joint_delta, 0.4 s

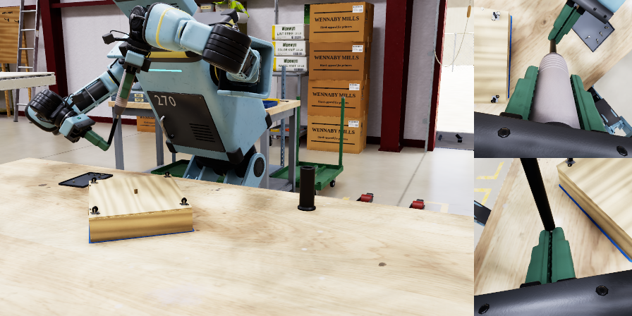R joints 79 29 -55 103 105 -80 121, 409 -6 893, -41 71 -58, 86 50 0, 2. L joints 128 34 -72 130 98 -86 56, 373 55 1049, 18 -30 -94, -68 -73 11, 33. Torso joints 380. Base. Camera 1254 1145 1168, -77 -60 -22, -61 79 -1

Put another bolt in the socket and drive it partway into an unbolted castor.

R502499500502500499505498 L498501505500503496460467 B500500500
